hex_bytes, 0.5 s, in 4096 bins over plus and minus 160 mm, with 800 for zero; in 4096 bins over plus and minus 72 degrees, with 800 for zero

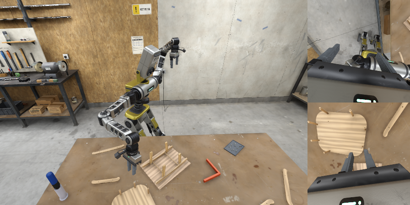R -157 764 529, -10 97 -24, -73 9 68, 32. L 179 407 1372, 0 100 -1, -50 -1 -86, 110. Base. Camera 944, -2 51 86, 100 4 0

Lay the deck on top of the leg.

768823A6F7266F8B2EB65800800800800800800000800800800
